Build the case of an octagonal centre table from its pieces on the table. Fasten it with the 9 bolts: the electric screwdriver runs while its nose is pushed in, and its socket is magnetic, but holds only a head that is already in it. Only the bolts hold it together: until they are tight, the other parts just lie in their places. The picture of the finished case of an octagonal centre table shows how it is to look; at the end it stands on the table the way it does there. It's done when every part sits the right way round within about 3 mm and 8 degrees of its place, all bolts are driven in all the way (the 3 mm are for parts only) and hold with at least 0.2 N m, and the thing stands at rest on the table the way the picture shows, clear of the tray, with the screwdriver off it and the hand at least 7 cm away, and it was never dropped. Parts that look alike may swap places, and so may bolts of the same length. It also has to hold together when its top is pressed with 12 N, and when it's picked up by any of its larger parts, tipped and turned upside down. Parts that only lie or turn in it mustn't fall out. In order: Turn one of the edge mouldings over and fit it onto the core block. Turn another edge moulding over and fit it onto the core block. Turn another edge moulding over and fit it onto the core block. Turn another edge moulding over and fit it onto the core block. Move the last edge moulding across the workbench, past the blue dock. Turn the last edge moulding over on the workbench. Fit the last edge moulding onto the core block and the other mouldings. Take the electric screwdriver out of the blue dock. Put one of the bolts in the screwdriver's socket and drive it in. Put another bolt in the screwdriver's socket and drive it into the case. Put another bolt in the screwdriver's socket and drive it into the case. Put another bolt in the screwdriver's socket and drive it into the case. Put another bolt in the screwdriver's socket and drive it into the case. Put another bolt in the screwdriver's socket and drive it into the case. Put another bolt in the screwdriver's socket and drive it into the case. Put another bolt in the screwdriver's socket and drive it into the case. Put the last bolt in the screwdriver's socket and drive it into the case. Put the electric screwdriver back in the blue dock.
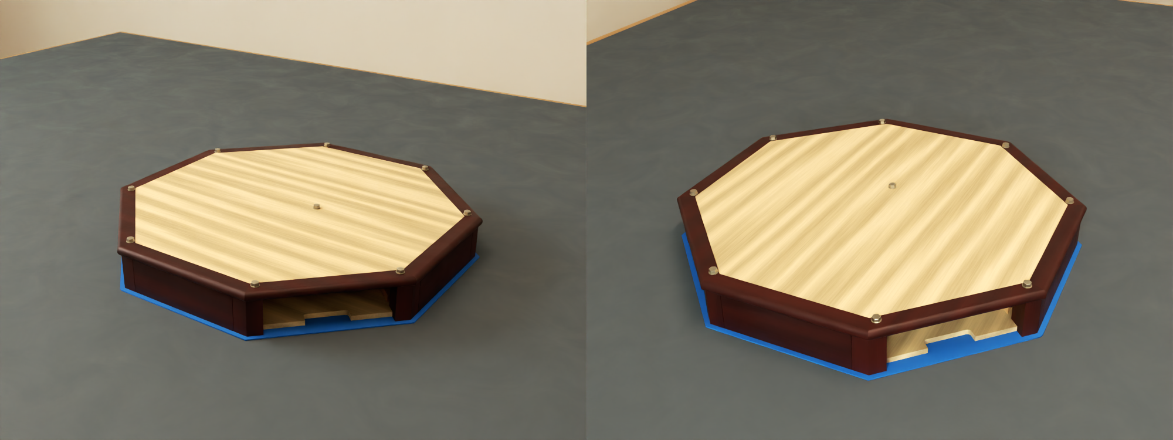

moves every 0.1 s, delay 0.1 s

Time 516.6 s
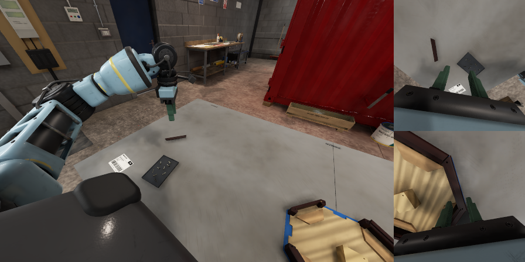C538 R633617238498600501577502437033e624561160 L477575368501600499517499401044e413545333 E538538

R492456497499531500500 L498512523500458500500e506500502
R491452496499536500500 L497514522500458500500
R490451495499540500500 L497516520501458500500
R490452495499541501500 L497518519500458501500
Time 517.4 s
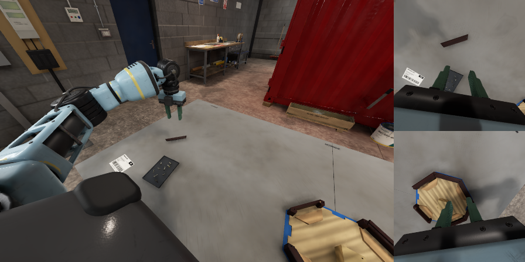C538 R626579235500600500482500402033e625550163 L475590385501600500599499489044e419551335 E538538

R496483499500514500500e500486501 L498521514500458500500
R498491500500508501500 L499521513501458500500
R500496500 L499523511501459500500
L498525510500459500500
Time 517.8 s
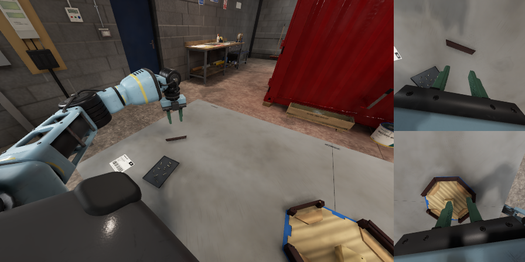C538 R625573235500600500463500407033e625547163 L475600391501600500586499551044e421553336 E538538

L498524510500458500500
L499524509500458500500
L499525507500459500500
L499524506500460500500
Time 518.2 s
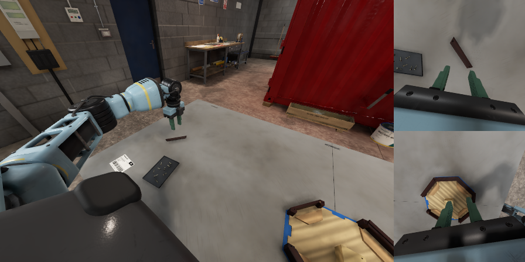C538 R625573235500600500464500407033e625547163 L474611395501600500538500593044e425558336 E538538

L500522505500463500500
L500518503500469500500
L500514502501476500500
L500510501501483500500
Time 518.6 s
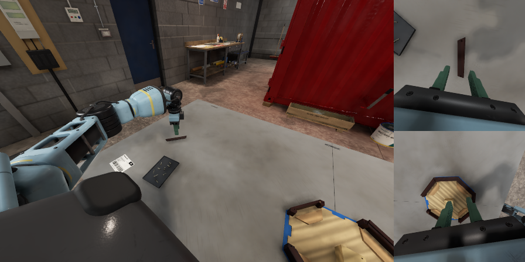C538 R625573235500600500464500407033e625547163 L474620397501600500487500599044e426561336 E538538

L500506501500490500500
hold
hold
hold
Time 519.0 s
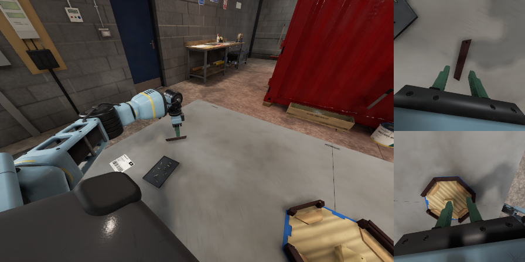C538 R625573235500600500464500407033e625547163 L474622398501600500474500597044e427562336 E538538

hold
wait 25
L500503500
L499506501
L498511501
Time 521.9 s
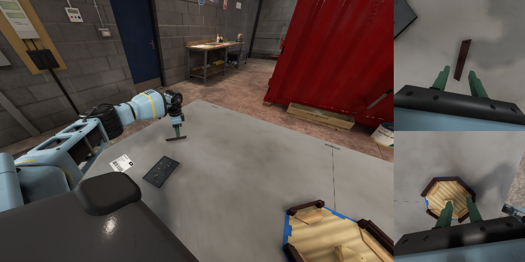C538 R625573235500600500464500407033e625547163 L474624398501600500474500597044e427563336 E538538

L498517501
L498519501
L499518501
L500513501
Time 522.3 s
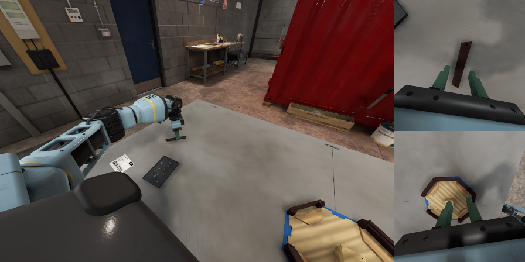C538 R625573235500600500464500407033e625547163 L473631398501600500474500597044e428566336 E538538

L501509501
L501505500
hold
hold
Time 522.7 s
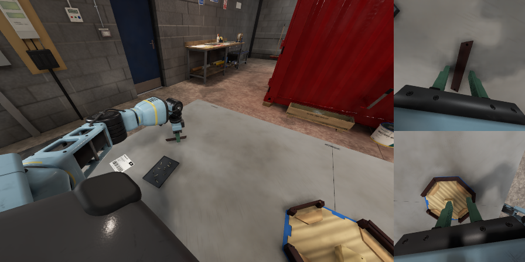C538 R625573235500600500464500407033e625547163 L473634398501600500474500597044e429567336 E538538

L500500500500500500471
hold
hold
hold
hold
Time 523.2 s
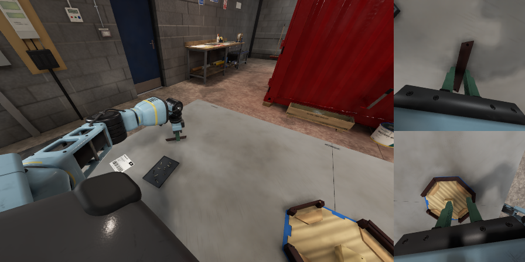C538 R625573235500600500464500407033e625547163 L474634398501600500474500597020e429567336 E538538

hold
hold
L500500500500500500490
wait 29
R499500501
R496500505501501501500 L500498500500501500500
R492499510503501504505 L501495498500503499500
R486498518506502507500 L503490496499508497500
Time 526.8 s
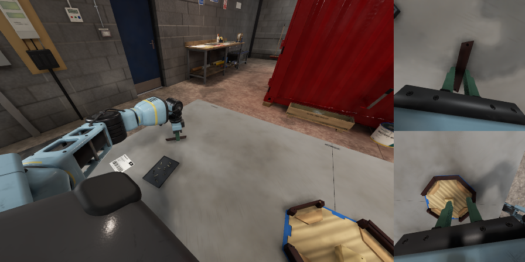C538 R623573237497600502463500407038e626547165 L474633398501600500476500597020e429566336 E538538

R480498526508502510500 L507485494497514495500
R474497533510503513500 L511481491496521493500
R469496540511504516500 L514478487496527490500
R466497542512504518500 L517477483496532487500
